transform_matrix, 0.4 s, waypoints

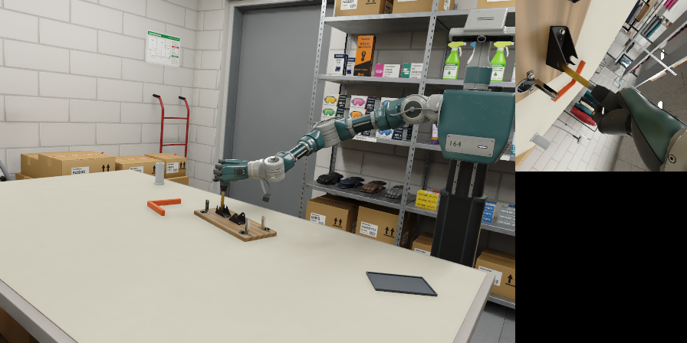R 439 -728 149, -17 -98 -11, 98 -16 -9, 0, tips 35 65 102, 20 39 66, 6 38 66, -9 35 60, -23 34 57. Base. Camera 1482 225 420, -79 -58 -18, -60 79 9
matrix: -0.074 0.982 -0.173 0.439 0.125 -0.163 -0.979 -0.728 -0.989 -0.094 -0.110 0.149; gripper: 0.000; thumb: 0.035 0.065 0.102; index: 0.020 0.039 0.066; middle: 0.006 0.038 0.066; ring: -0.009 0.035 0.060; little: -0.023 0.034 0.057
base: 0.000 0.000 0.000

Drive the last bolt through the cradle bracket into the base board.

matrix: -0.076 0.981 -0.176 0.438 0.113 -0.167 -0.979 -0.727 -0.991 -0.094 -0.099 0.144; thumb: 0.034 0.065 0.102; index: 0.020 0.047 0.057; middle: 0.005 0.045 0.059; ring: -0.010 0.044 0.056; little: -0.023 0.040 0.049
